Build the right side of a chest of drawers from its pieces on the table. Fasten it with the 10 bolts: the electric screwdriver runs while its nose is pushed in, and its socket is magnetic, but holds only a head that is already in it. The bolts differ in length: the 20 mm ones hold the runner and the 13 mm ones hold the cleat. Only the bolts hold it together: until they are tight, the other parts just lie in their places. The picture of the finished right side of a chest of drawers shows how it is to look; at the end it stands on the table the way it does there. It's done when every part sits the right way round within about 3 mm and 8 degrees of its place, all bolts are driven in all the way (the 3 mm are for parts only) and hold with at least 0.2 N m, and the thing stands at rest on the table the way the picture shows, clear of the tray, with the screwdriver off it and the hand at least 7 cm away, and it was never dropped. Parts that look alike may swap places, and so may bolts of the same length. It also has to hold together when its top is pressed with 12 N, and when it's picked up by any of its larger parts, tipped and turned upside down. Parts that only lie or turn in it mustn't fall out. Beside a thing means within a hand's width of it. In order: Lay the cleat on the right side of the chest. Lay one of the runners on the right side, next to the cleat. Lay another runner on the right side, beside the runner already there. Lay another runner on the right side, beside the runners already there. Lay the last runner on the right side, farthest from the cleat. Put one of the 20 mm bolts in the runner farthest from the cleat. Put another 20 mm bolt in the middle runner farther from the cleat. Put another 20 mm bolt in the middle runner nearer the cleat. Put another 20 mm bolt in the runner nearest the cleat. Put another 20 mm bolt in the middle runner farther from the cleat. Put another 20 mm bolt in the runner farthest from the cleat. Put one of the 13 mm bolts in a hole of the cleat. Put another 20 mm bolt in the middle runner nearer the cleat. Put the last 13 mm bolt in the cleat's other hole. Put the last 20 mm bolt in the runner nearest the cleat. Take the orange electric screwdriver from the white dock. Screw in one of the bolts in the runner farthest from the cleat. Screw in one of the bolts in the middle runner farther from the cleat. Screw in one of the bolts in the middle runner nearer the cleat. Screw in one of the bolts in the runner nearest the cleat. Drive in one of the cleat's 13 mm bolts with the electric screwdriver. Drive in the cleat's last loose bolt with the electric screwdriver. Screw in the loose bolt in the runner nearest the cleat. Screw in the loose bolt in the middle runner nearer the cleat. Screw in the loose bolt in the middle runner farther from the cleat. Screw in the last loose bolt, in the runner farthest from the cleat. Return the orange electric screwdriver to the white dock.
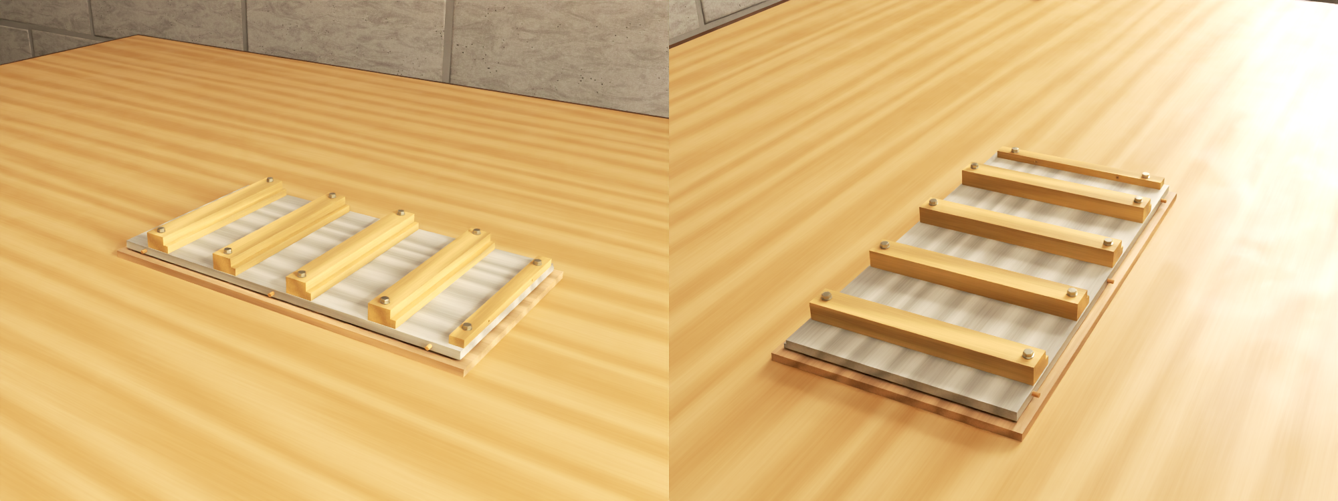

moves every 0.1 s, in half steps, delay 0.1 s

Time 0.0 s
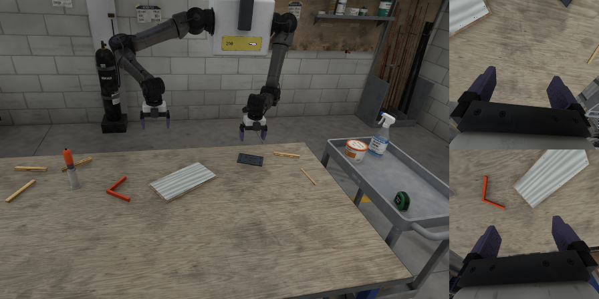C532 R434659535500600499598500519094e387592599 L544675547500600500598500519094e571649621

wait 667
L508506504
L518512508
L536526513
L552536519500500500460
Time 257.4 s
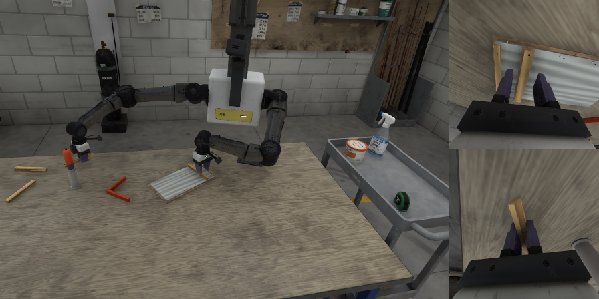C532 R330734570503600498575497434013e373664636 L486730556501600500427501432039e566691544

R604474480494490487500
R606476479494490487500
R606476477494490487500
R605474473494490487500
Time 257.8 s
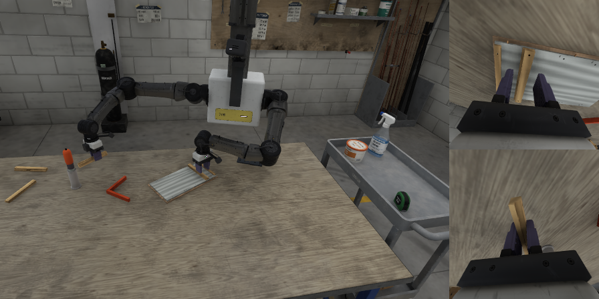C532 R352728566511599495579488440013e373656641 L486730556501600500427501432039e566691544

R605474473496490487500 L503496497499500502500
R603474474496490487500e501506502 L510488491497504505500
R603476474494490487500 L522478481497510509500e536486487
R605476475494490487500 L533464469496516514500
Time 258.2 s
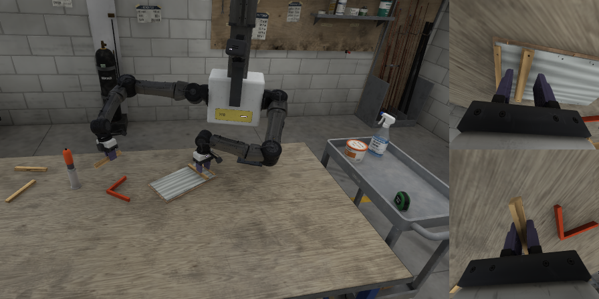C532 R374723561520598493582479446013e373656642 L487729554499600499425498434039e570690542

R605476473494490487500 L544452458494520521507
R605478473494488487500 L552446451492522523500
R605476473494488487500 L558440449491524526500
R603476474497490488500 L560438449491526526500
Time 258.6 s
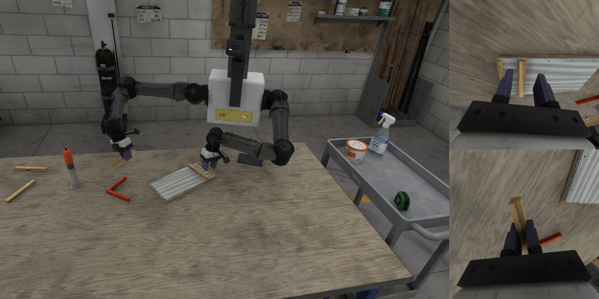C532 R396718555529595490583470454013e373659638 L497718545483598495418483446041e588685540

R603476474497490488500 L558440448491526526500
R603476474494490487500e503532462 L557440446493526525500
R603476476494490487500 L558438448493526525500
R603476476495490489500e508534450 L556438448491526526500
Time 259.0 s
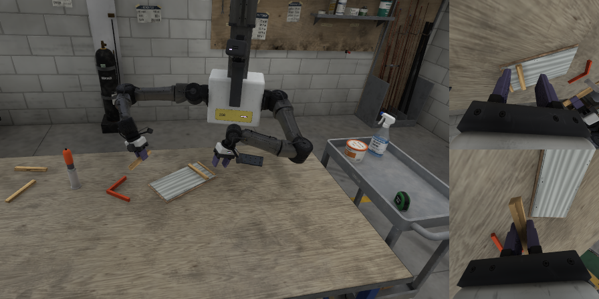C532 R418713550538592489583461461013e374667630 L509705534464593494414464464046e608681542

R601476476497490488500 L556440448491526526500
R601474476495490489500 L557436448491526526500
R601476476494490487500 L554438451492524523500
R601474476494490487500 L550444456492522523500
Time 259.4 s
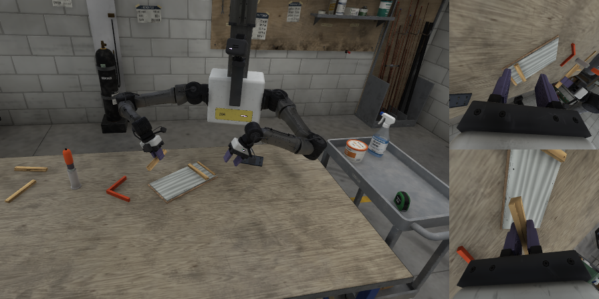C532 R440708545546588489583453469013e377676617 L522691523446584497417446483046e622679547

R601474476497490488500e528536425 L541454463493518519500
R601472476497490488500 L529468473496514514500
R601472476495490489500 L520478482497510509500
R600472477495490489500 L513484488498506507500
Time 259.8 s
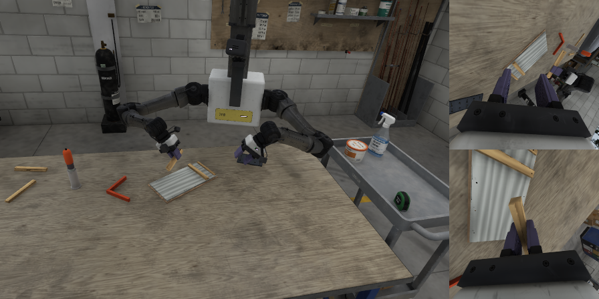C532 R461702539554584490580445476013e385683601 L529682516436577501423436496046e627679549

R600476479494490487500 L508490493499504504500
R600476477494490487500 L507492494499502502500
R600474477495490489500 L507494494499502502500
R600474477495490489500 L508492493499504504500
